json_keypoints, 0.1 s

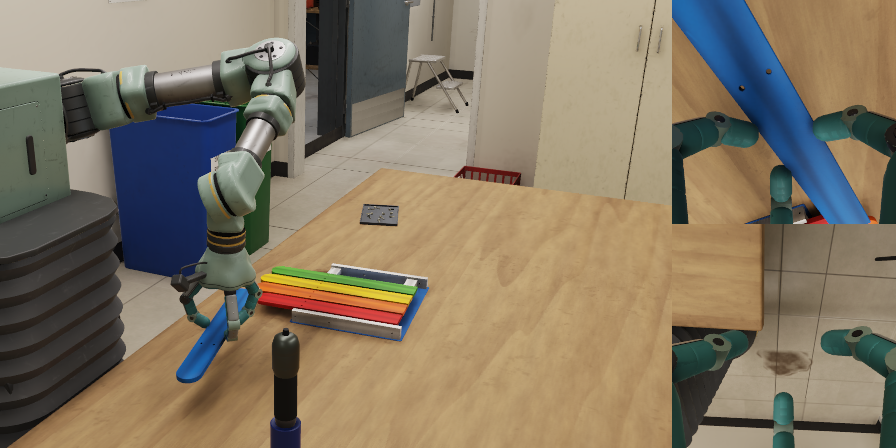R 329 -431 1049, 0 1 -100, -45 -89 -1, 64, tips 0 -39 142, 35 20 142, -35 20 142. L 393 128 831, -7 4 -100, -98 -17 6, 44, tips 0 32 134, 23 -16 132, -23 -16 132. Base. Camera 962 -856 1421, -34 88 -34, 93 37 2
{"right": {"points": [329.7, -432.5, 1169.0, 348.5, -393.9, 1049.3, 310.5, -468.8, 1048.7], "thumb": [0.0, -39.5, 141.7], "index": [34.7, 20.5, 142.1], "middle": [-35.2, 19.8, 141.9]}, "left": {"points": [400.8, 123.3, 950.7, 361.3, 122.0, 833.0, 423.8, 133.2, 829.1], "thumb": [0.0, 32.5, 133.8], "index": [23.4, -16.2, 132.1], "middle": [-23.2, -16.3, 132.0]}, "base": [0.0, 0.0, 0.000]}

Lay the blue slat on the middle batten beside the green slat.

{"right": {"points": [329.7, -432.5, 1168.9, 348.5, -394.1, 1049.2, 310.5, -468.9, 1048.6], "thumb": [0.0, -39.6, 141.7], "index": [34.7, 20.6, 142.0], "middle": [-35.0, 19.6, 141.8]}, "left": {"points": [409.0, 163.2, 958.6, 381.7, 153.8, 839.6, 420.9, 183.0, 838.3], "thumb": [0.0, 27.4, 131.5], "index": [21.6, -12.7, 130.7], "middle": [-21.3, -12.7, 130.6]}, "base": [0.0, -0.1, 0.000]}
